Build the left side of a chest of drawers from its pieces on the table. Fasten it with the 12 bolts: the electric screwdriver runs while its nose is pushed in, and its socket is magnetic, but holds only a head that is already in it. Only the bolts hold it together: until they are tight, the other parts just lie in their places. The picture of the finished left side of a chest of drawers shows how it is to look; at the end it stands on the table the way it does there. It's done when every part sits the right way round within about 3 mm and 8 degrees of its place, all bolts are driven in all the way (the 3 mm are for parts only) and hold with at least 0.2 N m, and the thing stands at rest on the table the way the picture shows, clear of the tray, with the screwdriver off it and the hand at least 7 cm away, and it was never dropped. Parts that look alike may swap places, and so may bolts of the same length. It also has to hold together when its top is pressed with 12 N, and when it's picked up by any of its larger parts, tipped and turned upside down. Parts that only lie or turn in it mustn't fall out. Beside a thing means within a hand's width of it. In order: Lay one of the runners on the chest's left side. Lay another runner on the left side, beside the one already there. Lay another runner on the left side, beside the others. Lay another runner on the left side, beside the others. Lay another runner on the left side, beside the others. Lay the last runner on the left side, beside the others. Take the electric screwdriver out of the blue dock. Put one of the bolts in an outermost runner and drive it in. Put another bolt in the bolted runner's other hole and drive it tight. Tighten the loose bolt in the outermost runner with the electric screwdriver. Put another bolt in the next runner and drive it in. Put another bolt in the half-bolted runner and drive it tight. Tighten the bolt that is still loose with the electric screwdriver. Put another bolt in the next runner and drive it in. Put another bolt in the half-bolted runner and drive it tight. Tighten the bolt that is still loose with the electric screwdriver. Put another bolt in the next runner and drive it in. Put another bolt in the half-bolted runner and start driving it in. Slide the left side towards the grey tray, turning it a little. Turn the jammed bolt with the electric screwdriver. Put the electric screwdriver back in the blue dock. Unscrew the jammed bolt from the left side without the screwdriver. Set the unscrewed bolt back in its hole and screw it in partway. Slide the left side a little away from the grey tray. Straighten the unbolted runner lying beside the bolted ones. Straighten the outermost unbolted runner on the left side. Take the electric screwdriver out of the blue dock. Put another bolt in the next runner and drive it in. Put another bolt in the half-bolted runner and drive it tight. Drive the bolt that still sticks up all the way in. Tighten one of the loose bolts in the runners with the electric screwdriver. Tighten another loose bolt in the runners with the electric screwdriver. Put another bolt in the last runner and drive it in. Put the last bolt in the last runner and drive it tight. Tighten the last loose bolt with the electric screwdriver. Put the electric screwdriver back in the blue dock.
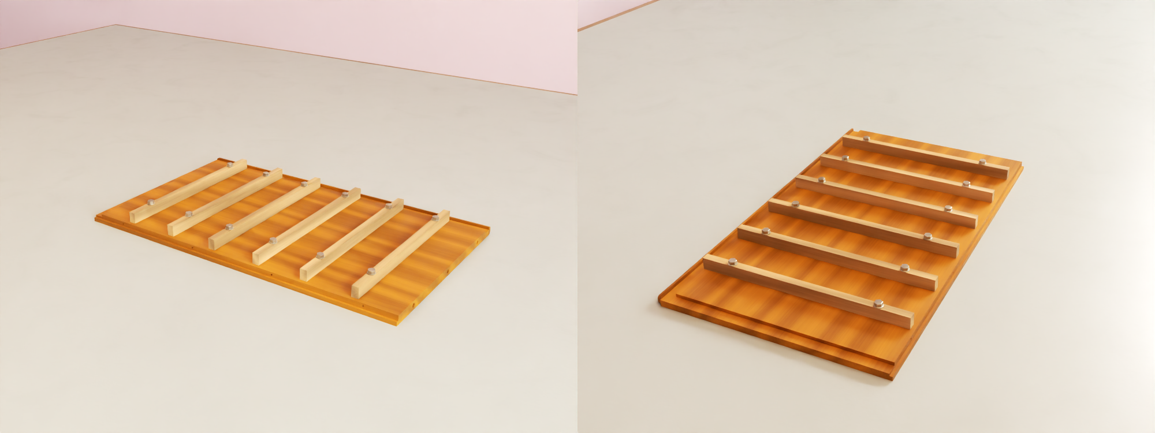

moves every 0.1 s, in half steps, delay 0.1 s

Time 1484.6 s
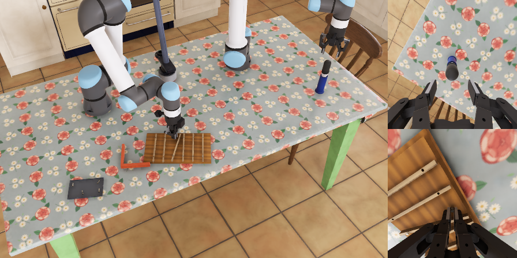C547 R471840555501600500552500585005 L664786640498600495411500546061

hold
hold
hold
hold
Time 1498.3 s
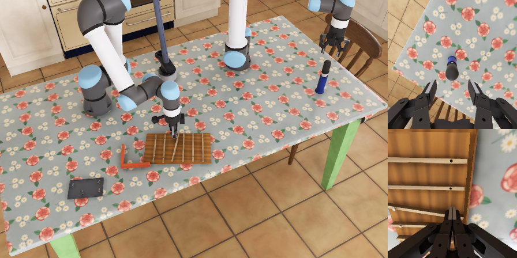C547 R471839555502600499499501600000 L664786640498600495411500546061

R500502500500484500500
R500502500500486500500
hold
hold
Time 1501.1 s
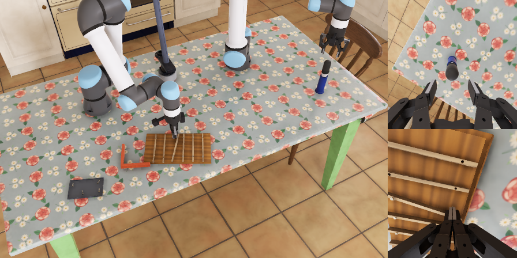C547 R471839555502600499480501598000 L664786640498600495411500546061

hold
hold
hold
hold
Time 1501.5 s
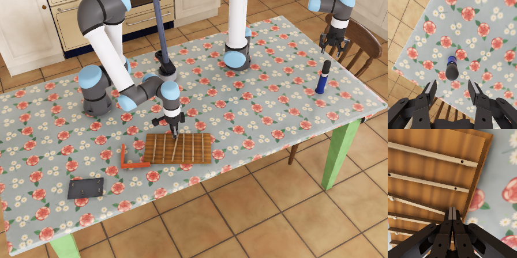C547 R471839555502600499481501598000 L664786640498600495411500546061

hold
hold
hold
hold
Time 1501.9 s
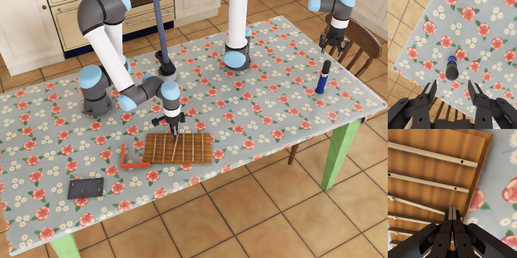C547 R471839555502600499481501598000 L664786640498600495411500546061

hold
hold
hold
hold
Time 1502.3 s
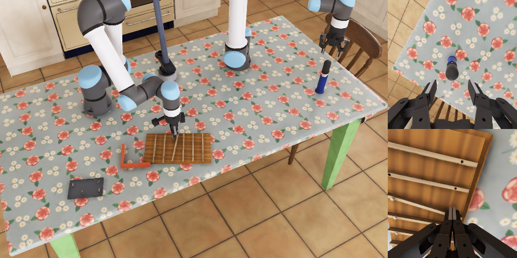C547 R471839555502600499481501598000 L664786640498600495411500546061

hold
hold
hold
hold
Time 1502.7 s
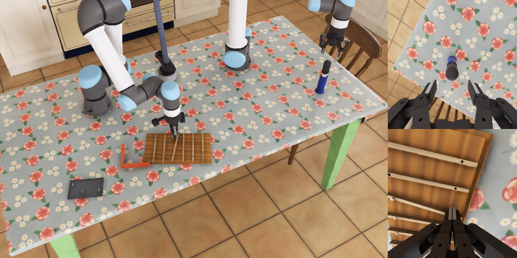C547 R471839555502600499481501598000 L664786640498600495411500546061

hold
hold
hold
hold
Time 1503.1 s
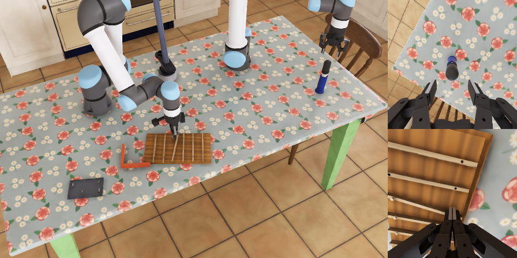C547 R471839555502600499481501598000 L664786640498600495411500546061

hold
hold
hold
hold
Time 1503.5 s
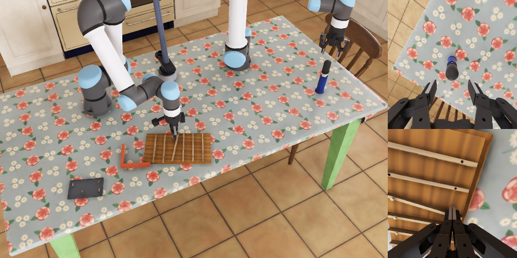C547 R471839555502600499481501598000 L664786640498600495411500546061

hold
hold
hold
hold
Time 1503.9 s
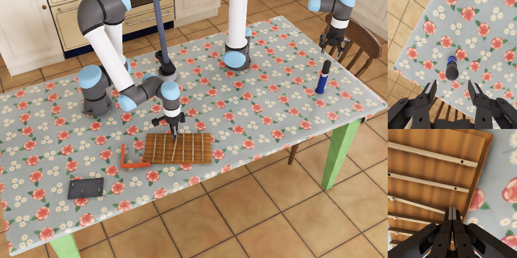C547 R471839555502600499481501598000 L664786640498600495411500546061

hold
hold
hold
hold
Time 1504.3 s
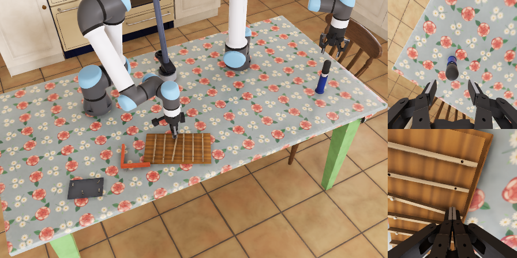C547 R471839555502600499481501598000 L664786640498600495411500546061

hold
hold
hold
hold
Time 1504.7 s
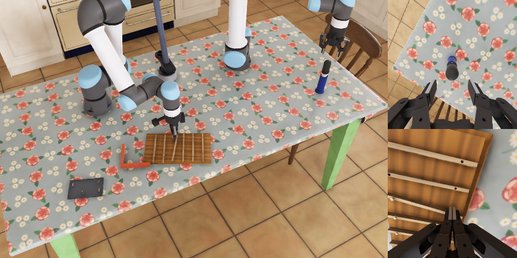C547 R471839555502600499481501598000 L664786640498600495411500546061

hold
hold
hold
hold
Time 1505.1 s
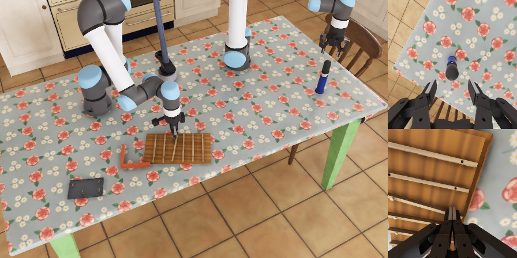C547 R471839555502600499481501598000 L664786640498600495411500546061

hold
hold
hold
hold
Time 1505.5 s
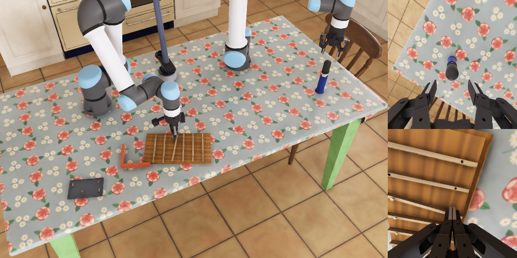C547 R471839555502600499481501598000 L664786640498600495411500546061

hold
hold
hold
hold
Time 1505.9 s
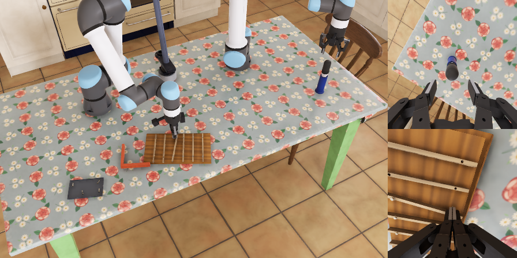C547 R471839555502600499481501598000 L664786640498600495411500546061

hold
hold
hold
hold
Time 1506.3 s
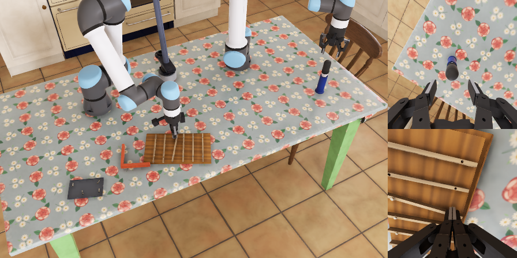C547 R471839555502600499481501598000 L664786640498600495411500546061

hold
hold
hold
hold
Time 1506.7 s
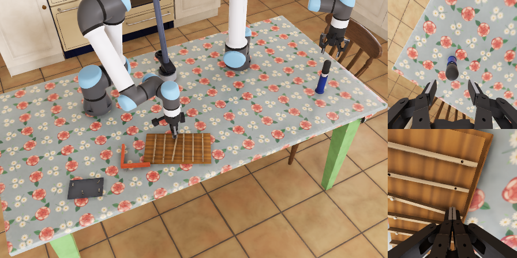C547 R471839555502600499481501598000 L664786640498600495411500546061

hold
hold
hold
hold
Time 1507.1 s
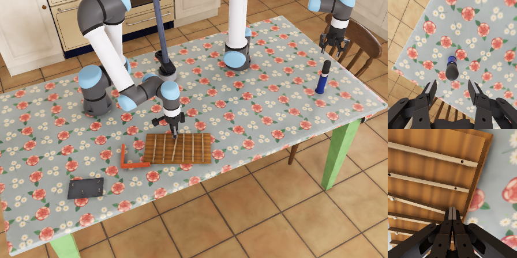C547 R471839555502600499481501598000 L664786640498600495411500546061

hold
hold
hold
hold
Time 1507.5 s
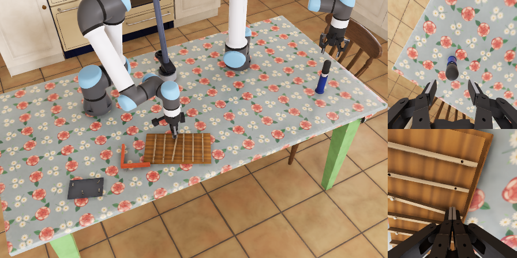C547 R471839555502600499481501598000 L664786640498600495411500546061

hold
hold
hold
hold
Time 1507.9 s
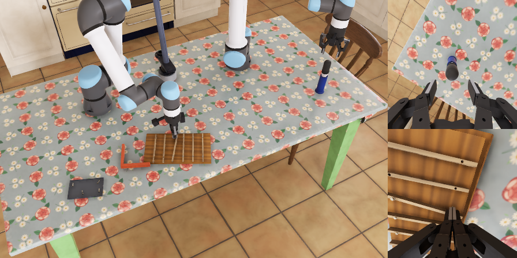C547 R471839555502600499481501598000 L664786640498600495411500546061

hold
hold
hold
hold
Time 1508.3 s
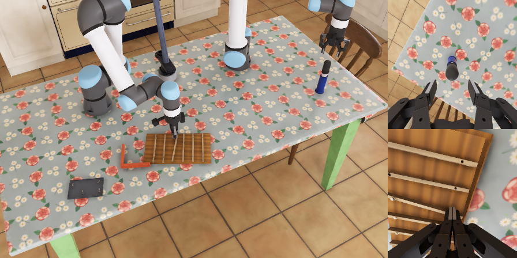C547 R471839555502600499481501598000 L664786640498600495411500546061

hold
hold
hold
hold
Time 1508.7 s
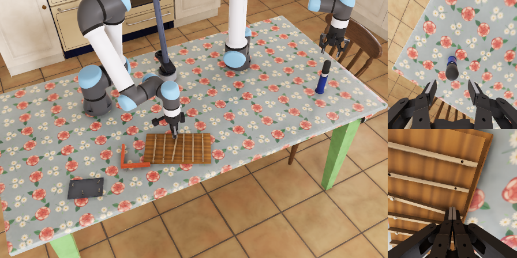C547 R471839555502600499481501598000 L664786640498600495411500546061

hold
hold
hold
hold
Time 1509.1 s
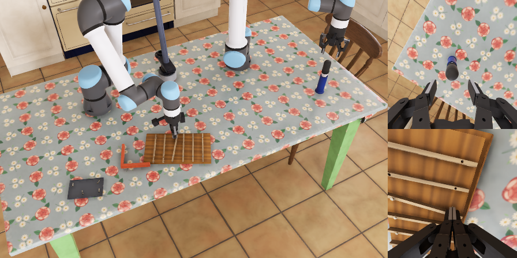C547 R471839555502600499481501598000 L664786640498600495411500546061

hold
hold
hold
hold
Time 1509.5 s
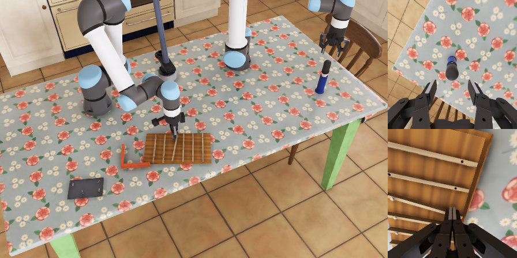C547 R471839555502600499481501598000 L664786640498600495411500546061

hold
hold
hold
hold
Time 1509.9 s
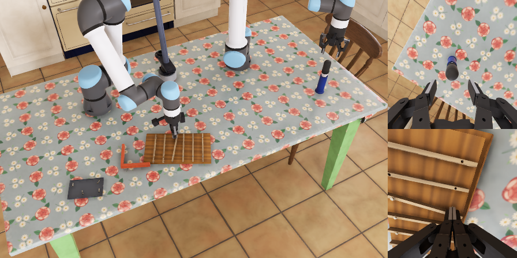C547 R471839555502600499481501598000 L664786640498600495411500546061

hold
hold
hold
hold
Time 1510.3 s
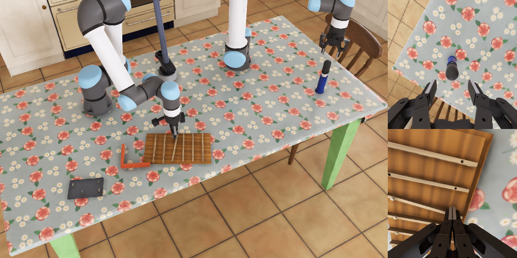C547 R471839555502600499481501598000 L664786640498600495411500546061

L499500497
R499496502 L495498487499496502500
R497494501500502500514 L487494470498494505500
R497494501500512500512 L478490451496490509500
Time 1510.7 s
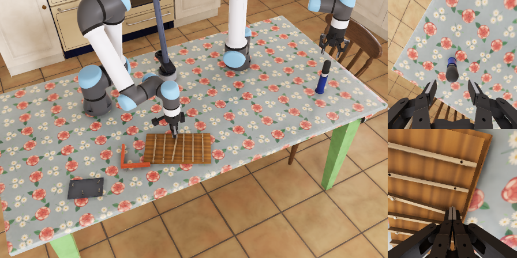C547 R471838555502600499481501598000 L663786638497600495410499544061

R500498500500524500500 L468486434495484511500
R500500500500530500500 L459484419494480515500
R500500500502530501500 L454482410493478516500
R500500500502530501500 L449484408494478519500
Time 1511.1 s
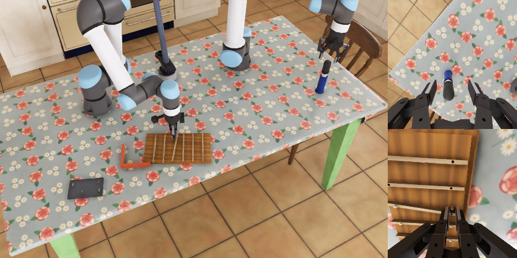C547 R471838555501600499499501600012 L655782622489599490406492533061

R500500500500526500500 L445484410494478519500
R500500500500516500500 L441486411496476520500
R500500500 L438488414497476521500
L433492418499478522500
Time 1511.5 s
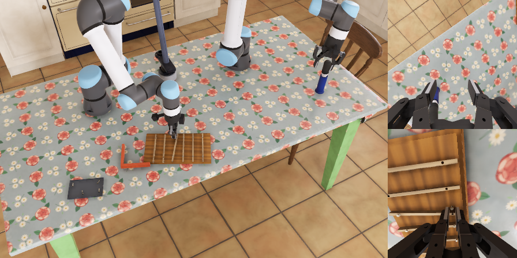C547 R471838555501600499514501599012 L643779602477596485403480516061

L429494423501478522490
L426496424503478523500
L423500427505478524500
L420502430505478524500
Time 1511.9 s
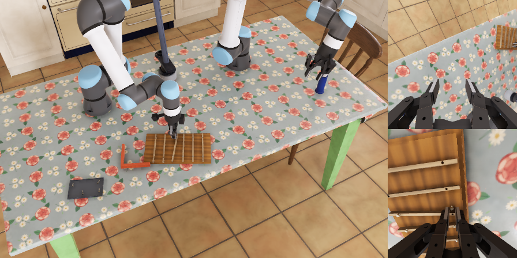C547 R471838555501600499514500599012 L627778585465592482407464499050

L416506432507478523500
L414508436509480524500
L411510439511480525500
L409516445512480523500
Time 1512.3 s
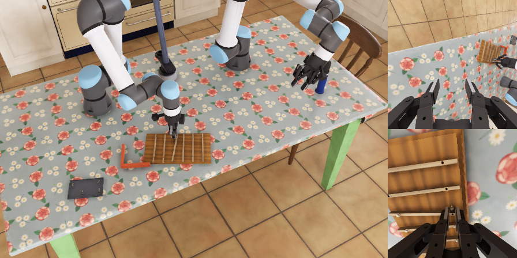C547 R471838555501600499514500599012 L608779571453586482415450482051

L408520451514480524500
L408524455516482522500
L407526457516482522500
L406530461519482521500
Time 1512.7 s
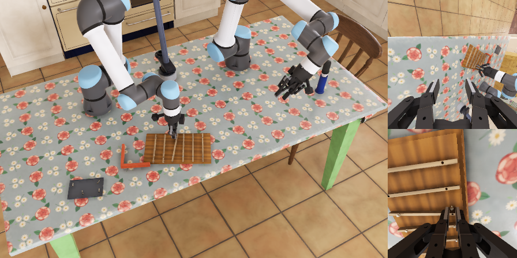C547 R471838555501600499514500599012 L588784560442580485428441464051

L405534467519484521500
L405536472520484520500
L406536474520484520500
L408540477522486519500
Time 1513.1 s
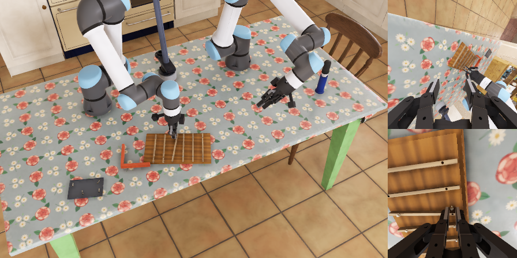C547 R471838555501600499514500599012 L567791553432572489443438446051

L406546480525486518500
L406548485525486518500
L407548488525486518500
L409546493526488516500
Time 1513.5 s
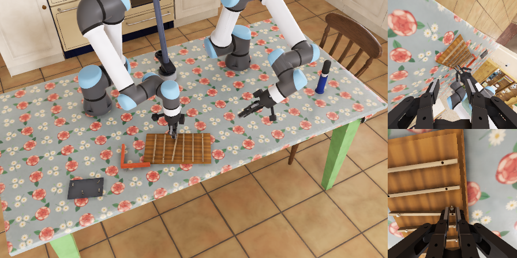C547 R471838555501600499514500599012 L546801548424564495457444429051

L410546495526488516500
L409550497526488516500
L410556502528490515500
L411556504529490513500
